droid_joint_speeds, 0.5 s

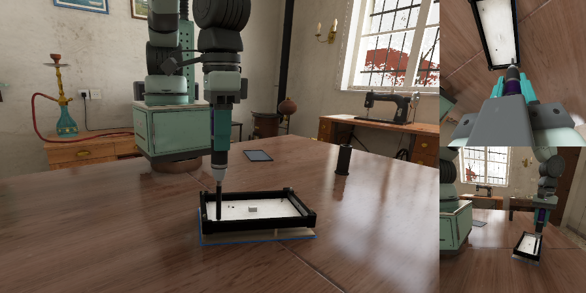R joints 20 33 16 112 -14 36 -64, 443 -93 203, 0 0 -100, 93 -38 0, 32. Camera 793 -322 307, -81 53 -27, 54 84 2

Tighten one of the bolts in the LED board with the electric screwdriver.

[0.00, 0.01, 0.00, 0.00, 0.00, -0.01, 0.00, 0.76]
